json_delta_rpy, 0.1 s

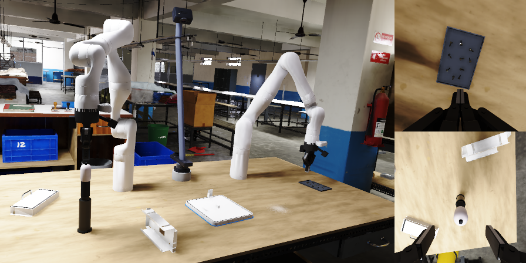R 403 -553 272, 0 0 -100, 99 -17 0, 85. L 252 652 92, 0 -1 -100, 34 -94 1, 0. Camera 1456 -725 551, -86 47 -18, 47 88 8

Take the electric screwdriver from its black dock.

{"right": {"position": {"x": -0.2, "y": -0.6, "z": 0.3}}}
